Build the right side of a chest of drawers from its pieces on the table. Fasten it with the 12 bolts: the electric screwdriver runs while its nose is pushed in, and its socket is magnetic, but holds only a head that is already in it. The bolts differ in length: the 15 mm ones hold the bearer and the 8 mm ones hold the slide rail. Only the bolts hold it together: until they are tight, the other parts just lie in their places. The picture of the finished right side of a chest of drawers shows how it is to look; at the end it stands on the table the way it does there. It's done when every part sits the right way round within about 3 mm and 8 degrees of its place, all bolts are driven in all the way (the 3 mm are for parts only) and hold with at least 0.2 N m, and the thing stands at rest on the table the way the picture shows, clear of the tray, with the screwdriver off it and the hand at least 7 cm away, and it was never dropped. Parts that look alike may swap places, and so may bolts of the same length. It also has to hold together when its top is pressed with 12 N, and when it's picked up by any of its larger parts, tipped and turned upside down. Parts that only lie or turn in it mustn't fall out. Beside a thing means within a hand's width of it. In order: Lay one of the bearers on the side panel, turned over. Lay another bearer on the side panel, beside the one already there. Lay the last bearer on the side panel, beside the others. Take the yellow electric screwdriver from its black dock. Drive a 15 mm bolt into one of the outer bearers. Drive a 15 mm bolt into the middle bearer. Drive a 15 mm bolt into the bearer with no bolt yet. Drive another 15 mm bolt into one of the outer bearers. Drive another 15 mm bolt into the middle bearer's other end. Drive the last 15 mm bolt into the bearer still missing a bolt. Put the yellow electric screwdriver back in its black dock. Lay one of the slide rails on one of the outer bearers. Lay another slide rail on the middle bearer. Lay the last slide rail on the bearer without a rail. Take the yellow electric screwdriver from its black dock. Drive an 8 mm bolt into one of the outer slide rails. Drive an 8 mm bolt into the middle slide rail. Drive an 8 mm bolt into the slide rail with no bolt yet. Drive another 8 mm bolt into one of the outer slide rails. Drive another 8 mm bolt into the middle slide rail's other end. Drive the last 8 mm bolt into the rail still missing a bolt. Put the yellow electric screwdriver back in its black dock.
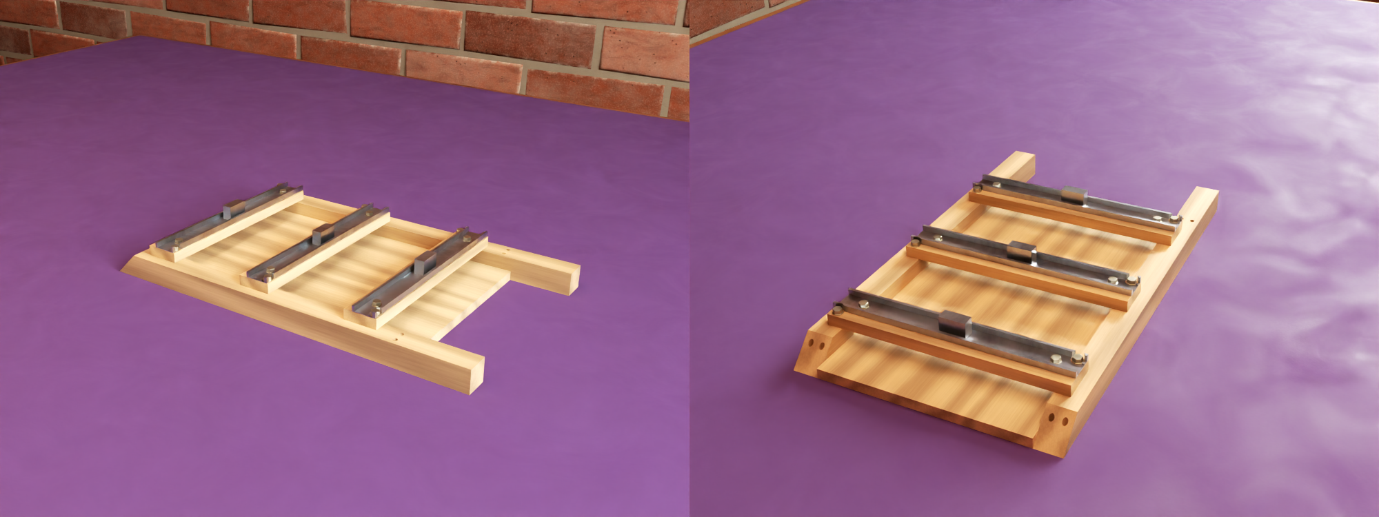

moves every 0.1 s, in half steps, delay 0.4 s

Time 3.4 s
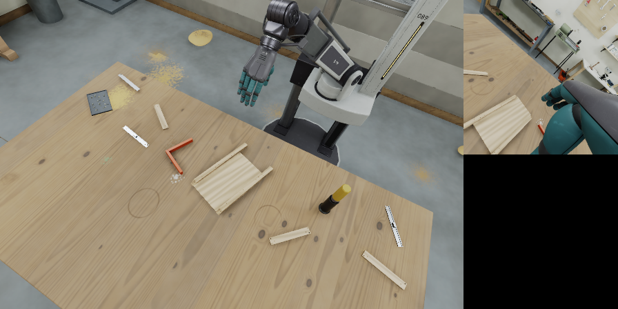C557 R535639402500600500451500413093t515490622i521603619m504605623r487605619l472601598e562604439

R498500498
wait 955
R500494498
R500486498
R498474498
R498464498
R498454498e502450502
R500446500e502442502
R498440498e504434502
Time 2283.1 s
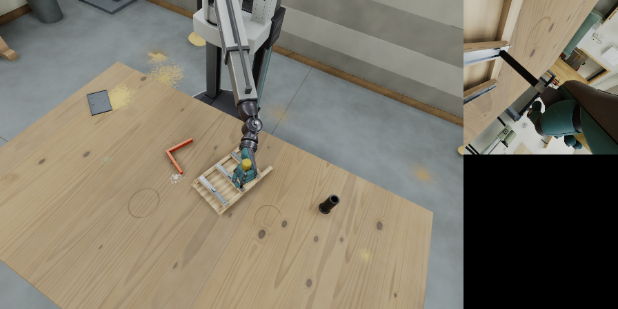C557 R519699350427512432568520430000t536564603i519531574m506529574r492526568l480527568e531677425

hold
hold
Rr499501490
hold
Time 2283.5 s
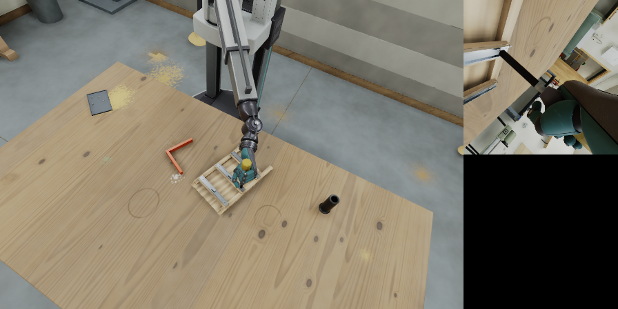C557 R519699350427512432568520430000t536564603i519531574m505529574r492526568l480527568e531677425

hold
Ri502499492
hold
hold
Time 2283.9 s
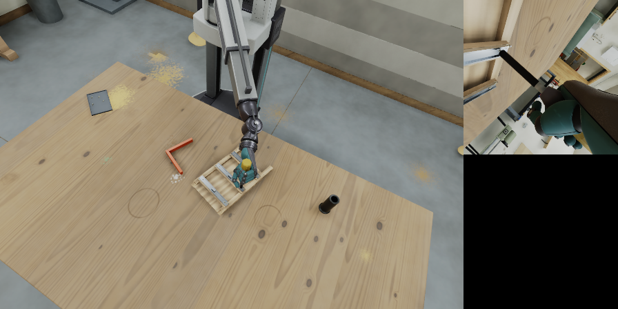C557 R519699350427512432568520430000t536564603i519531574m505529574r492526568l480527568e531677425

Rm501499500
hold
Ri501499492
hold
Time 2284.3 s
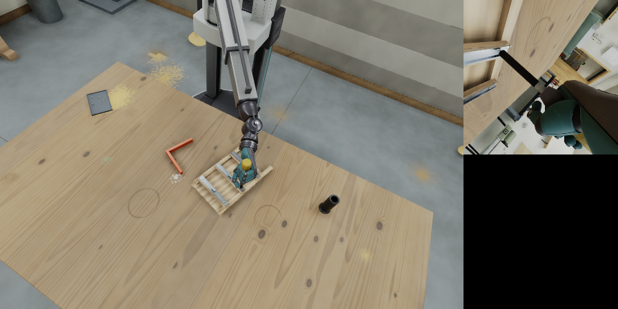C557 R519699350427512432568520430000t536564603i519531574m505529574r491526568l480527568e531677425

Rr500501490
hold
Rm499501499
hold
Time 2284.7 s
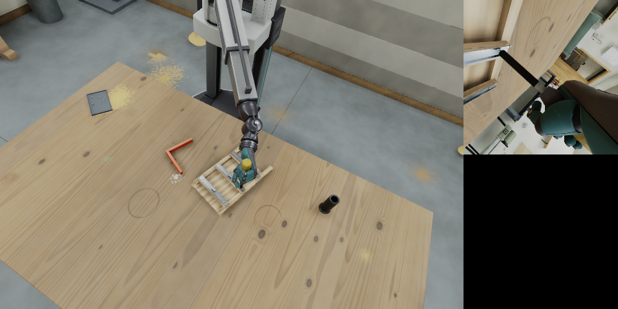C557 R519699350427512432568520430000t536564603i519531574m506528574r491526568l480527568e531677425

hold
hold
Ri500499492
hold
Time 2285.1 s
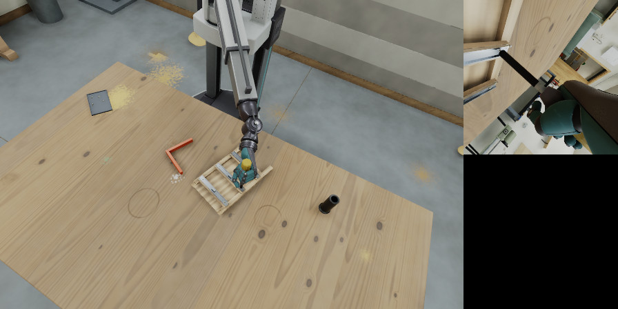C557 R519699350427512432568520430000t536564603i519531574m506529574r492526568l480527568e531677425

hold
Rr501501490
Rm501500500
hold
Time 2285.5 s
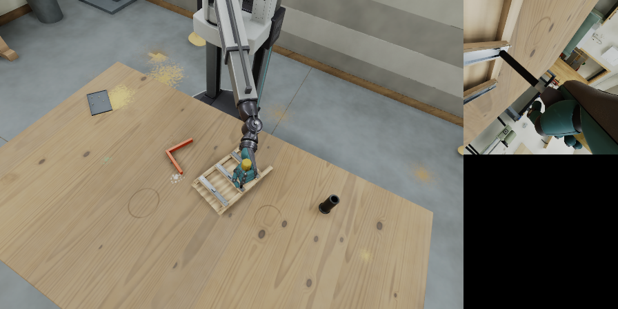C557 R519699350427512432568520430000t536564603i519531574m505529574r492526568l480527568e531677425

hold
hold
Rr500501490
Ri501499492
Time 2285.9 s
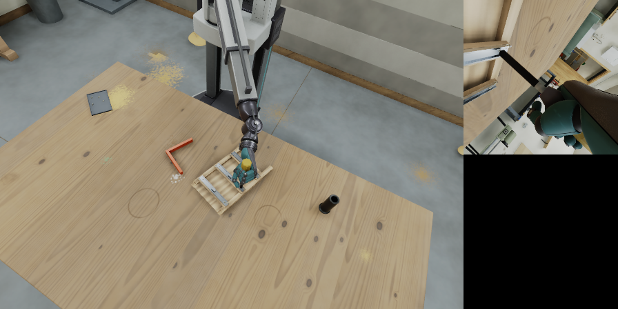C557 R519699350427512432568520430000t536564603i519531574m506529574r492526568l480527568e531677425

hold
Rr499501490
Rm499500500
hold
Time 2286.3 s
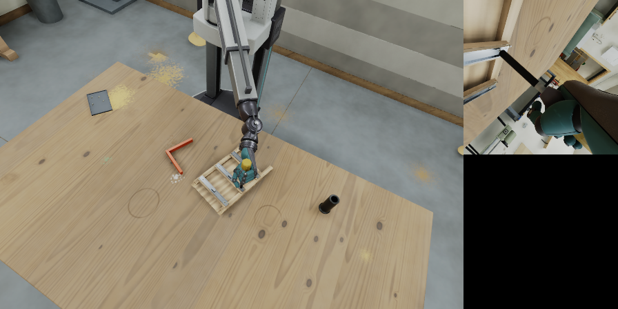C557 R519699350427512432568520430000t536564603i519531574m506529574r492526568l480527568e531677425

hold
hold
hold
hold
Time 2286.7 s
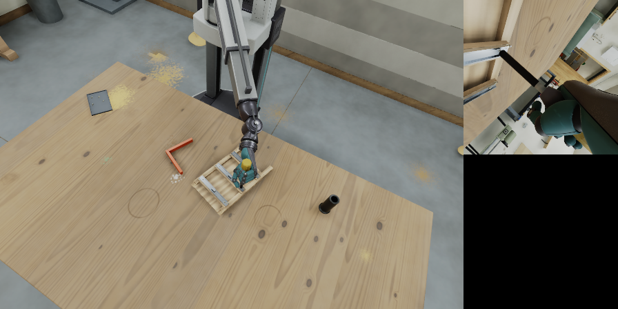C557 R519699350427512432568520430000t536564603i519531574m506529574r491526568l480527568e531677425

hold
hold
Rm501500500
Ri502499492r500501490
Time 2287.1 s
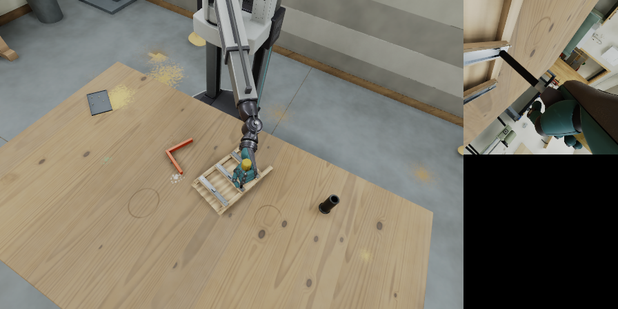C557 R519699350427512432568520430000t536564603i519531574m505529574r491526568l480527568e531677425

hold
hold
hold
hold
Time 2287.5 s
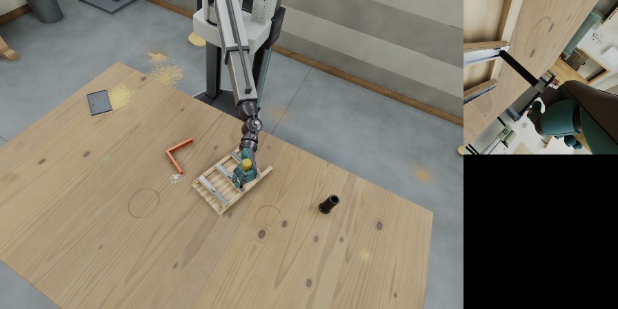C557 R519699350427512432568520430000t536564603i519531574m506529574r491526568l480527568e531677425

hold
Ri501499492
hold
Rm499500499
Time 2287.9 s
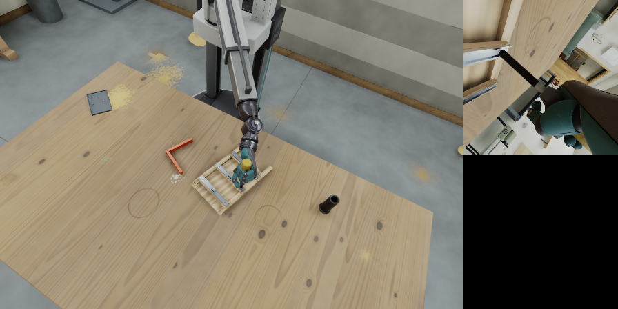C557 R519699350427512432568520430000t536564603i519531574m506529574r492526568l480527568e531677425

Rr501501490
hold
hold
Ri500499492
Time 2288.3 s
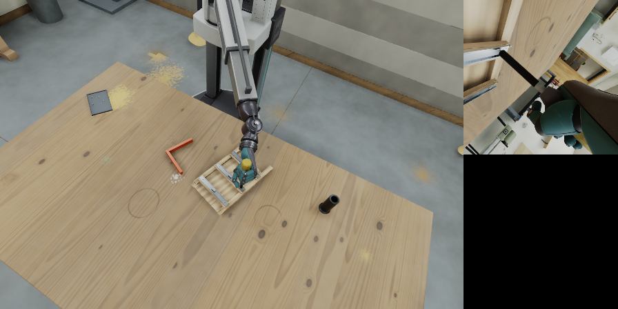C557 R519699350427512432568520430000t536564603i519531574m506529574r492526568l480527568e531677425

hold
Rr500501490
hold
hold
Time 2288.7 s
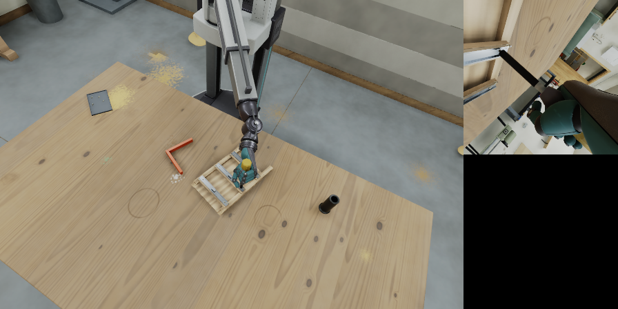C557 R519699350427512432568520430000t536564603i519531574m505529574r492526568l480527568e531677425

Rm501500500r499501490
hold
hold
hold
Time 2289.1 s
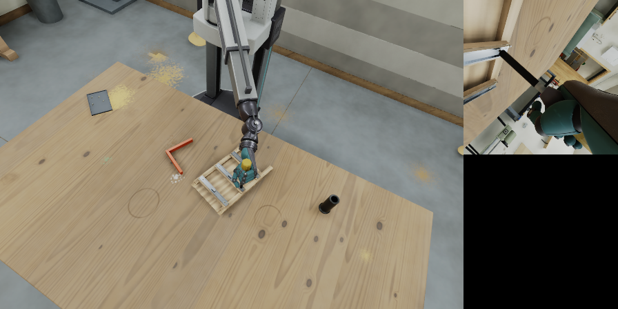C557 R519699350427512432568520430000t536564603i519531574m505529574r492526568l480527568e531677425

Ri501499492
hold
hold
Rm500500499
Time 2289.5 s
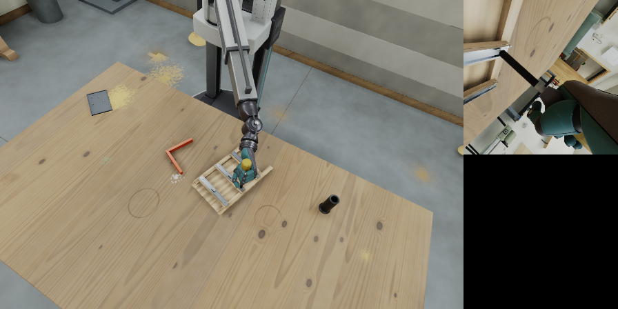C557 R519699350427512432568520430000t536564603i519531574m506529574r491526568l480527568e531677425

hold
hold
Rr500501490
hold
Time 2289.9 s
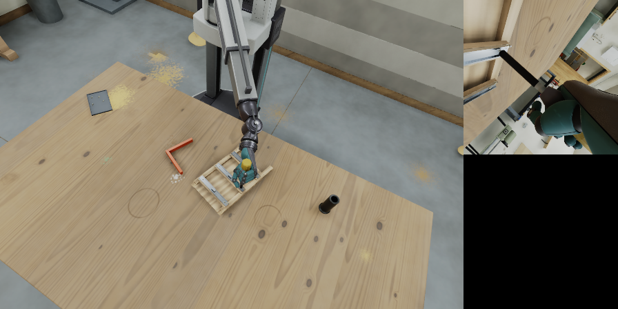C557 R519699350427512432568520430000t536564603i519531574m506529574r491526568l480527568e531677425

hold
Rm499500500
hold
hold
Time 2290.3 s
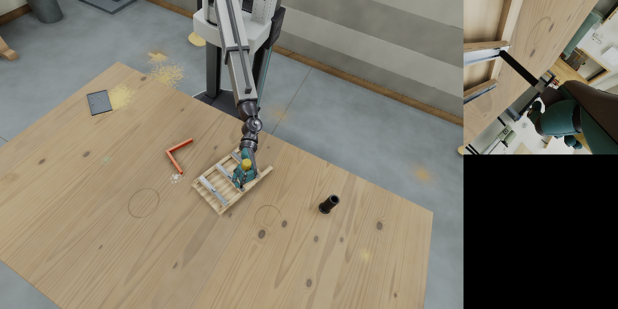C557 R519699350427512432568520430000t536564603i519531574m506529574r491526568l480527568e531677425

Ri502499492
hold
hold
Rr501501490
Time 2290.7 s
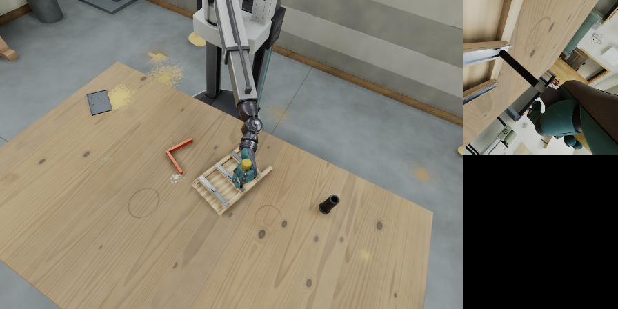C557 R519699350427512432568520430000t536564603i519531574m505529574r491526568l480527568e531677425

Rm501500499
hold
hold
Ri501499492
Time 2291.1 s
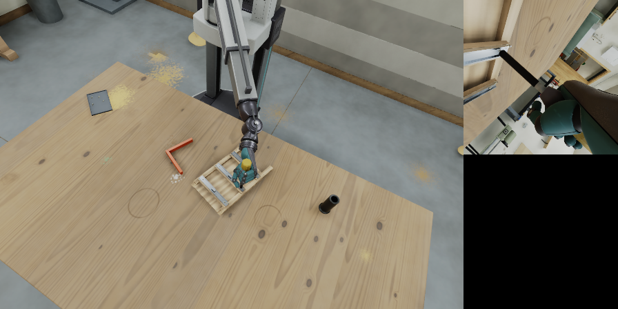C557 R519699350427512432568520430000t536564603i519531574m505529574r492526568l480527568e531677425

Rr500501490
hold
hold
Rr499501490
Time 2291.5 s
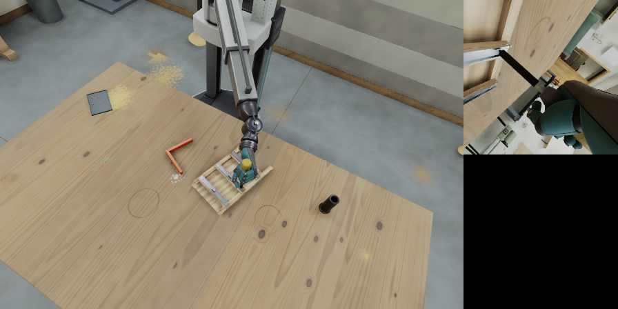C557 R519699350427512432568520430000t536564603i519531574m506529574r492526568l480527568e531677425

Rm500501500
Ri500499491
hold
hold
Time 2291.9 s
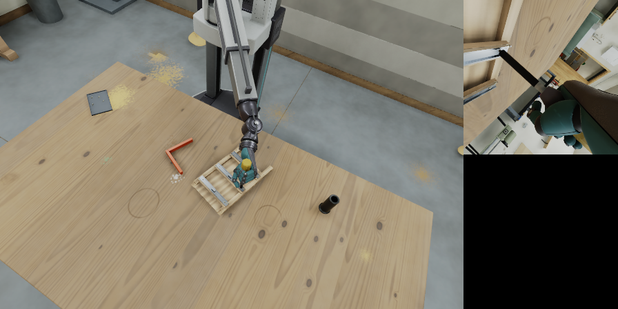C557 R519699350427512432568520430000t536564603i519531574m506529574r492526568l480527568e531677425

hold
Rm499499500
hold
hold
